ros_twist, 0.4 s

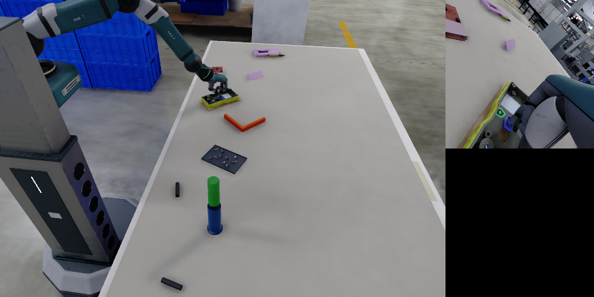R 469 -549 798, 5 -7 -100, 58 -81 9, 0, tips 21 44 81, 17 48 125, 7 44 74. Base. Camera -761 -729 1551, 74 10 -66, 13 -99 0

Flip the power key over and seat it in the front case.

twist: {linear: {x: 0.002, y: 0.000, z: -0.012}, angular: {x: 0.00, y: 0.00, z: 0.00}}
gripper: {position: 0.001}
thumb: {thumb_x: 0.000, thumb_y: 0.000, thumb_z: 0.000}
index: {index_x: 0.000, index_y: 0.000, index_z: 0.000}
middle: {middle_x: 0.000, middle_y: 0.000, middle_z: 0.000}
cmd_vel: {linear: {x: 0.000, y: 0.000}, angular: {z: 0.000}}
